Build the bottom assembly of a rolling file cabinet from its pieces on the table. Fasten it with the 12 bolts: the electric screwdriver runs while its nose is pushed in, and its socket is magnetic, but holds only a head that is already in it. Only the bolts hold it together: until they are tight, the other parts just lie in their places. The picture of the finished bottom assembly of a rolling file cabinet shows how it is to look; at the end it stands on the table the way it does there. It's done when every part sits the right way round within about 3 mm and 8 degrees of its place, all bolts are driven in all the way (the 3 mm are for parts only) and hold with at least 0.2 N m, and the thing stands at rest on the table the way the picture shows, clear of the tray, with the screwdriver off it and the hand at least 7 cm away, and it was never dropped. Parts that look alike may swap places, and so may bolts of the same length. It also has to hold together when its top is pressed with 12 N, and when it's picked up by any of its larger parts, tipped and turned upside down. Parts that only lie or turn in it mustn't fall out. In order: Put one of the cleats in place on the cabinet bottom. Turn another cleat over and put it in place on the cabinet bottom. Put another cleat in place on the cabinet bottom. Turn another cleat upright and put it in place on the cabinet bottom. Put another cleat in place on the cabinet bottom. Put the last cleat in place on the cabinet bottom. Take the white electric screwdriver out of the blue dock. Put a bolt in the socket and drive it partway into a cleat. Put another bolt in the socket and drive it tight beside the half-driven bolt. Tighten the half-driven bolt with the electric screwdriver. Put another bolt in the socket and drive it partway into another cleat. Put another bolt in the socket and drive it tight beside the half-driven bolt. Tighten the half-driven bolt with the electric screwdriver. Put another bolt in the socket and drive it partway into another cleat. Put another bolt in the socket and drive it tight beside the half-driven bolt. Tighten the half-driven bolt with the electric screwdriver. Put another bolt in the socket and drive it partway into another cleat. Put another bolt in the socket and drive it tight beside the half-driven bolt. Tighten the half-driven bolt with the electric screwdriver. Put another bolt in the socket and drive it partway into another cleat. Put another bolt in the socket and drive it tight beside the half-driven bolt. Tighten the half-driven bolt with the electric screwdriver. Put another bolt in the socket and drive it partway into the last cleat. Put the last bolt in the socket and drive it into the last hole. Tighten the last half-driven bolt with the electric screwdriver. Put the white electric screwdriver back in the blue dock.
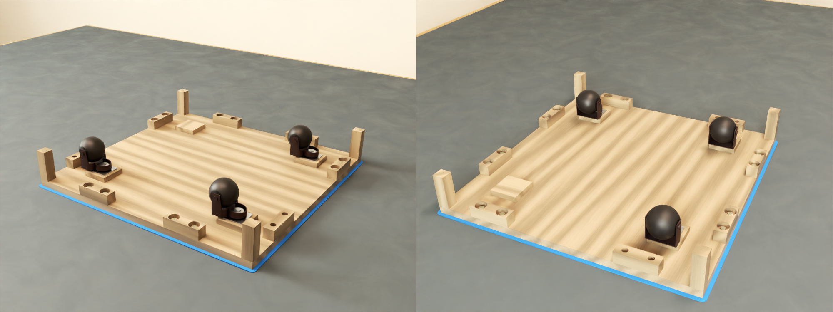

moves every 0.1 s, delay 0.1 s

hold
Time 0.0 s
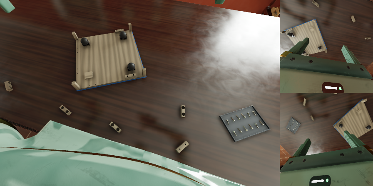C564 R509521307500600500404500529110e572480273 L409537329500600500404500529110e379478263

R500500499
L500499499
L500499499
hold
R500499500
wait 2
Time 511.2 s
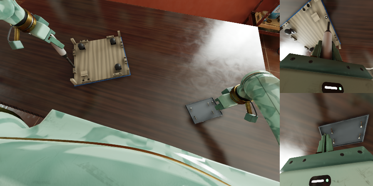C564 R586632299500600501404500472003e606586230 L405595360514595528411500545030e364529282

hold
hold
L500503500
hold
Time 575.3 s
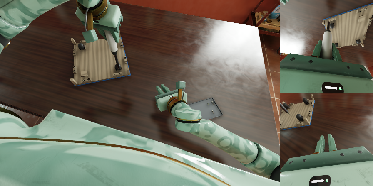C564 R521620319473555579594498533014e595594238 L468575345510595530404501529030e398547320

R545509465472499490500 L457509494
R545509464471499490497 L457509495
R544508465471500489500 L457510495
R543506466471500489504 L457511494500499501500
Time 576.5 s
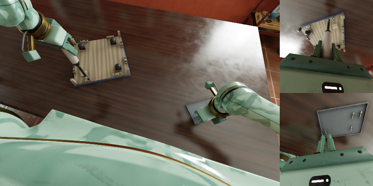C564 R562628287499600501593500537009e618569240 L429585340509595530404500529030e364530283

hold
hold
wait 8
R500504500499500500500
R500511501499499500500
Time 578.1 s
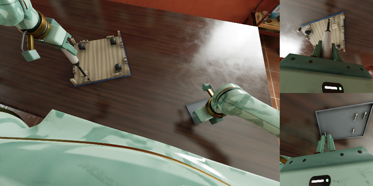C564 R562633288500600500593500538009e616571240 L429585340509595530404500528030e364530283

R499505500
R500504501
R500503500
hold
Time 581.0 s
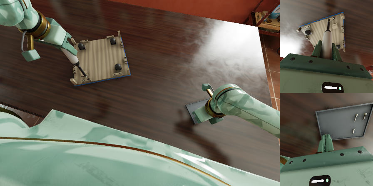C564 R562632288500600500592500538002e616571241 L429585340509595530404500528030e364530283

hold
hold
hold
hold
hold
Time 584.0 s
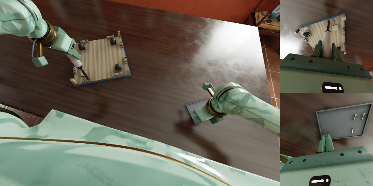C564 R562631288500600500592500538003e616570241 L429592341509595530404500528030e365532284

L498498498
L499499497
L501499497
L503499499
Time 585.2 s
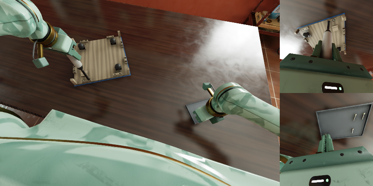C564 R562631288500600500592500538003e616570241 L429593341509595530404500528030e365532284

hold
hold
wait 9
L500500499
L500502500
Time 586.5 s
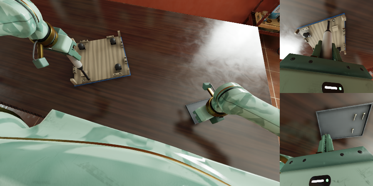C564 R562631288500600500592500538003e616570241 L429593340509595530404500528030e365532284

L500502500
L500501499
L500501499
hold
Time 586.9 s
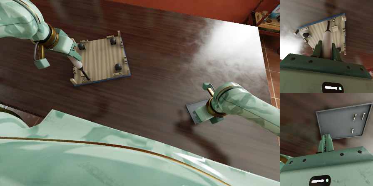C564 R562631288500600500592500538003e616570241 L429594341509595530404500528030e365532284

L500500501
L501500502
L500500501
L498499500
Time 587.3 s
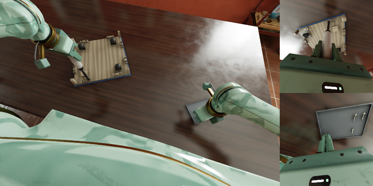C564 R562631288500600500592500538003e616570241 L429594341508595529404500528030e365533284

L498499499
L499499498
L500499497
L501499497
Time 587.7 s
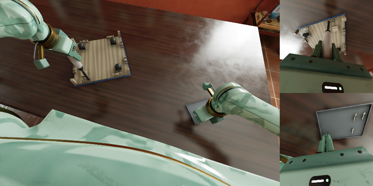C564 R562631288500600500592500538003e616570241 L429594341509595530404500528030e365532283

L502500499
hold
L500500501
hold
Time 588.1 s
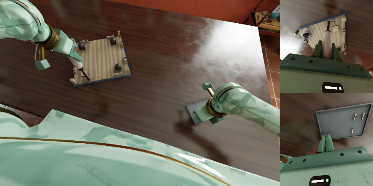C564 R562631288500600500592500538003e616570241 L429594340508595530404499528030e365532284

L499500501
L498500500
L499500499
L500500498
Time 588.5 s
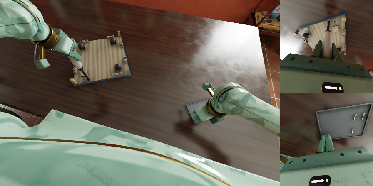C564 R562631288500600500592500538003e616570241 L429594341509595529404500528030e365532284

hold
hold
L499501499
hold
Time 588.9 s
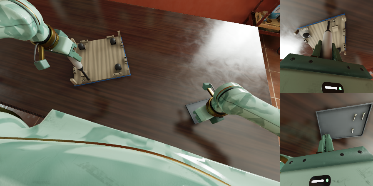C564 R562631288500600500592500538003e616570241 L429594340509595530404500528030e365532283

hold
hold
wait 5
L500502500
L501503500
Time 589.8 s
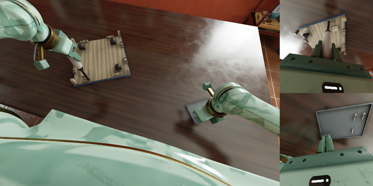C564 R562631288500600500592500538003e616570241 L429594340509595530404500528030e365531283

L500504499
L500504499
hold
L499503500
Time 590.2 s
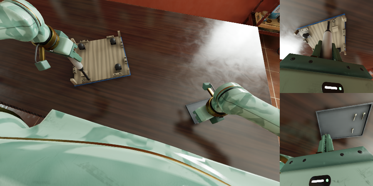C564 R562631288500600500592500538003e616570241 L429595340509595530404500528030e365532284

hold
hold
L500503499
hold
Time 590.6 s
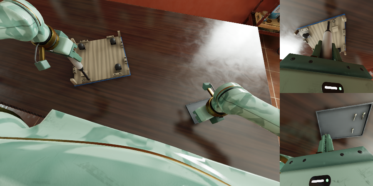C564 R562631288500600500592500538003e616570241 L429595340509595530404500528030e365532284

hold
hold
L500501500
L500499500
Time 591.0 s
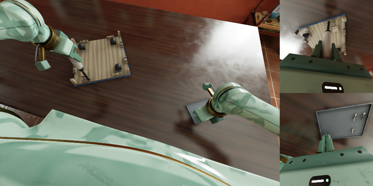C564 R562631288500600500592500538003e616570241 L429595340509595530404500528030e365532284

hold
hold
hold
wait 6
L500503499
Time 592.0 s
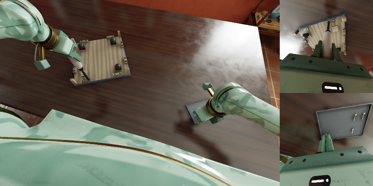C564 R562631288500600500592500538003e616570241 L429594340509595530404500528030e365532284

hold
L500504500
hold
L499504500
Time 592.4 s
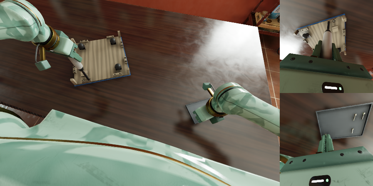C564 R562631288500600500592500538003e616570241 L429595340509595530404500528030e365532284

L499503499
hold
hold
hold
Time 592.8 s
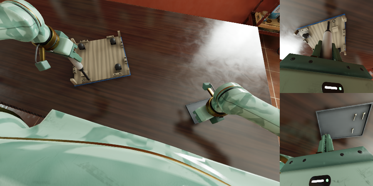C564 R562631288500600500592500538003e616570241 L429595340509595530404500528030e365532284

hold
hold
L500503499
hold
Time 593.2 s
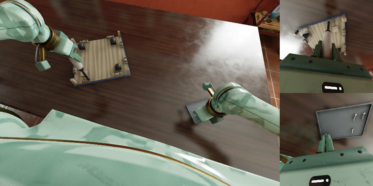C564 R562631288500600500592500538003e616570241 L429595340509595530404500528030e365532284

hold
hold
hold
L500503500
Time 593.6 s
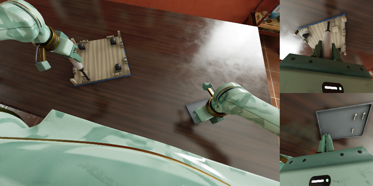C564 R562631288500600500592500538003e616570241 L429595340509595530404500528030e365532284

hold
L499504500
hold
hold
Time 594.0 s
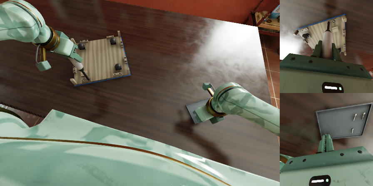C564 R562631288500600500592500538003e616570241 L429596340509595530404500528030e365532284

hold
L500503499
hold
hold
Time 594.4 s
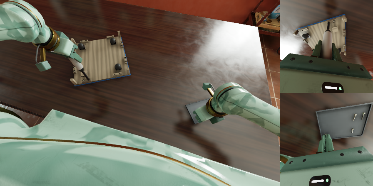C564 R562631288500600500592500538003e616570241 L429596340509595530404500528030e365532284

L499503499
hold
hold
hold
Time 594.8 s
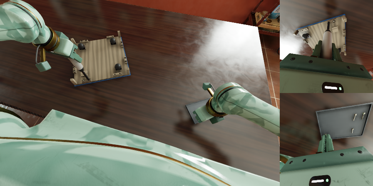C564 R562631288500600500592500538003e616570241 L429596340509595530404500528030e365532284

hold
L499504499
hold
hold
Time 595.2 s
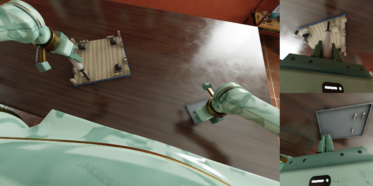C564 R562631288500600500592500538003e616570241 L429596340509595531404500528030e365532283

hold
hold
hold
hold
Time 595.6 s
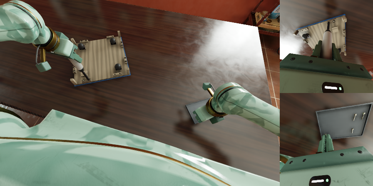C564 R562631288500600500592500538003e616570241 L429596340509595531404500528030e365532283

L499504500
hold
hold
L500503499
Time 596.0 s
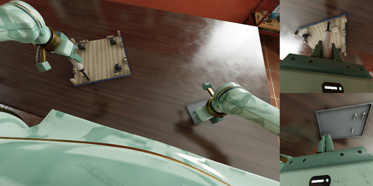C564 R561631288500600500592500538003e616570241 L429596340509595530404500528030e365532284

hold
hold
L500503499
hold
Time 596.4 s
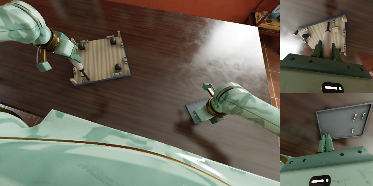C564 R562631288500600500592500538003e616570241 L429596340509595530404500528030e365532284

hold
hold
hold
hold
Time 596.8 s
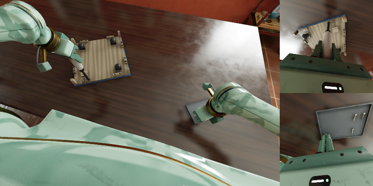C564 R562631288500600500592500538003e616570241 L429596340509595530404500528030e365532284

hold
hold
hold
hold
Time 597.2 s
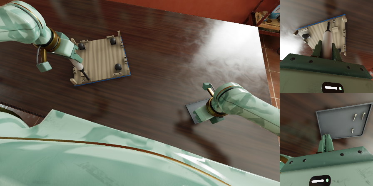C564 R562631288500600500592500538003e616570241 L429596340509595530404500528030e365532284

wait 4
L500499499
L500492498
L498488497
L495485497
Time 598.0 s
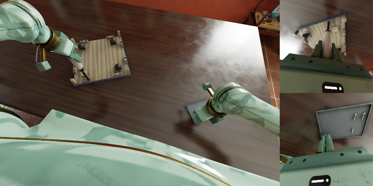C564 R562631288500600500592500538003e616570241 L429595340509595531404500528030e365532283

R500499499 L490488497
L484494498
L486500498
L492505499
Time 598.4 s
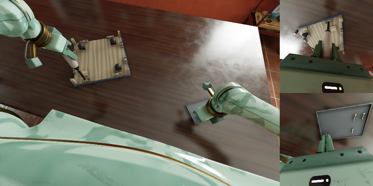C564 R562631288500600500592500538003e616570241 L425591339509595530404500528030e363526279

L497505500
L498503500
L499502499
L500502499
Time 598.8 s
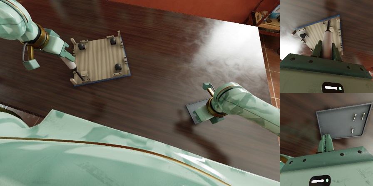C564 R562631288500600500592500538003e616570241 L423593339509595530404500528030e363524278

L500503500
L499503500
L499504499
L499504499
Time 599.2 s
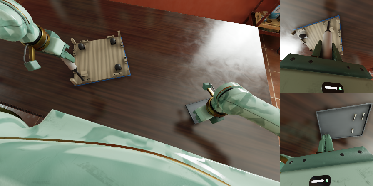C564 R561631288500600500592500538003e616570241 L422594339509595530404500528030e363524279

L500504499
hold
hold
L499503499
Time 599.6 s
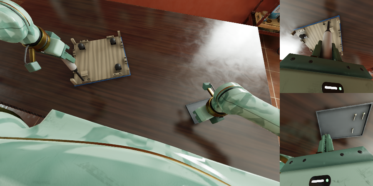C564 R561631288500600500592500538003e616570241 L422595339509595530404500528030e363524278

L500504499
hold
L500502499
L500501499
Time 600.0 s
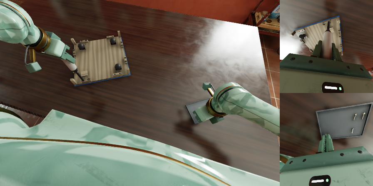C564 R561631288500600500592500538003e616570241 L422595339509595530404500528030e363524278

L500501499
L500501499
hold
hold
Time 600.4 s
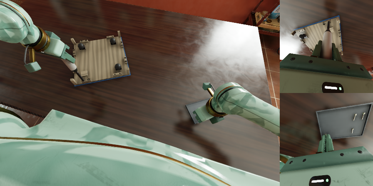C564 R561631288500600500592500538003e616570241 L422594339509595530404500528030e363524278

hold
hold
hold
hold
